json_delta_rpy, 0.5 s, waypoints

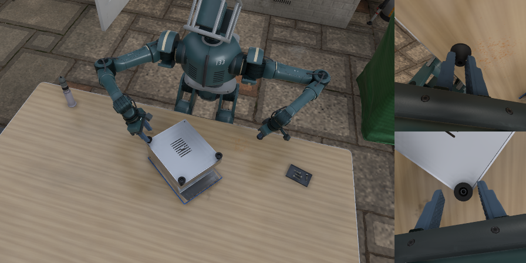R 483 -180 207, -7 41 -91, 99 14 -2, 50. L 255 337 90, -18 -25 -95, 74 -67 4, 16. Base. Camera 1210 154 1332, -58 -9 -81, -23 97 6

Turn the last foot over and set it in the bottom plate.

{"right": {"position": {"x": -25.9, "y": 27.1, "z": 62.9}, "rotation": {"roll": 9.8, "pitch": 29.1, "yaw": -12.4}, "grip": 0.43}, "left": {"position": {"x": 28.3, "y": -78.8, "z": 119.0}, "rotation": {"roll": -28.9, "pitch": 11.3, "yaw": 12.4}, "grip": 0.00}}
